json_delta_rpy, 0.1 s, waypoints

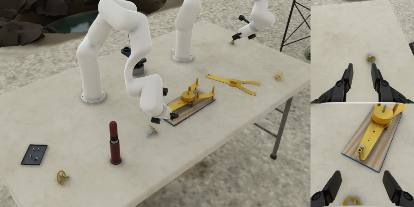R 467 -205 67, -34 59 -73, 87 50 0, 89. L 197 696 90, -73 0 -69, 5 100 -5, 42. Camera 1324 -1012 1020, -60 53 -60, 65 76 2

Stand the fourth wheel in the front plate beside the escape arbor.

{"right": {"position": {"x": 0.3, "y": -0.2, "z": 0.2}, "rotation": {"roll": 0.1, "pitch": 0.2, "yaw": -0.2}}, "left": {"position": {"x": -9.5, "y": 31.3, "z": -4.4}, "rotation": {"roll": 0.4, "pitch": 2.8, "yaw": 3.5}}}
